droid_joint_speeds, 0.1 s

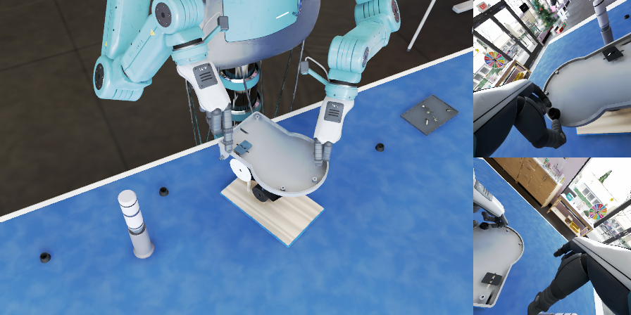R joints 23 26 -7 139 25 -115 26, 402 -248 323, 0 0 -100, 100 0 0, 72, tips 15 -12 123, 15 105 124, 6 44 74. L joints 39 9 -51 96 24 -75 15, 465 -29 191, 0 0 -100, -76 65 0, 18, tips 16 -23 107, 17 -70 108, 6 -43 72. Torso joints 405. Base. Camera 963 -477 980, -56 28 -78, 44 90 0

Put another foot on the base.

[0.00, 0.00, 0.00, 0.00, 0.00, 0.00, 0.00, 0.26, 0.000, 0.000, 0.000, 0.000, 0.000, 0.000, 0.000, 0.000, 0.000, 0.07, -0.01, 0.04, 0.11, 0.05, -0.16, 0.03, 0.81, 0.000, 0.000, 0.000, 0.000, 0.000, 0.000, 0.000, 0.000, 0.000, 0.000, 0.000, 0.000, 0.00]
